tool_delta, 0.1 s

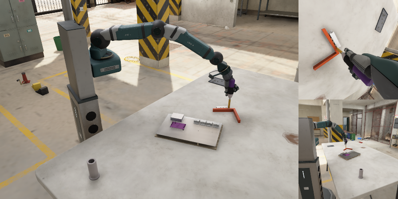R 483 671 1280, 52 53 -67, 32 61 73, 0, tips 71 93 78, 22 50 86, 5 42 73. Base. Camera 815, -2 48 88, 100 4 0

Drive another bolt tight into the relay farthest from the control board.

R503499497499500500500t493503501i500498494m500502494 B500500500
